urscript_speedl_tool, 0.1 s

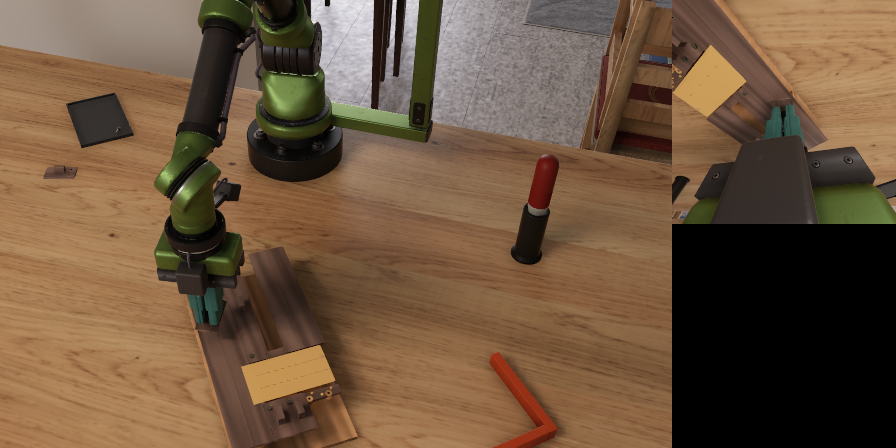R -159 755 656, 0 100 0, -99 0 14, 7. Camera 856, 0 68 74, 100 -1 0

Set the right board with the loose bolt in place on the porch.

speedl(in_tool([0.122, -0.179, -0.013, 0.00, 0.03, -0.57]), a=5)
rq_move(255)
